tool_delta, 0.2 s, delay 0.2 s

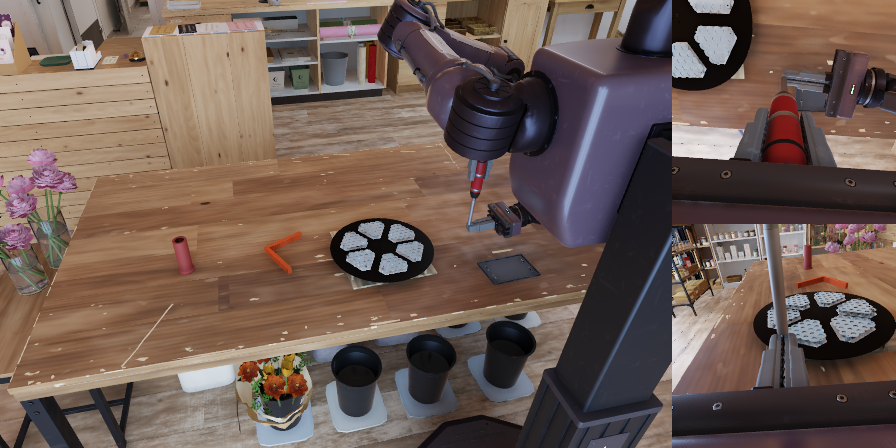R 377 764 1066, -97 14 -19, -19 0 98, 2. L 367 593 1065, 0 100 0, 98 0 20, 29. Base. Camera 1644, -1 58 82, 100 1 0

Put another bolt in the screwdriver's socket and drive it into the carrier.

R503500500500502500498 L499501498500501500471
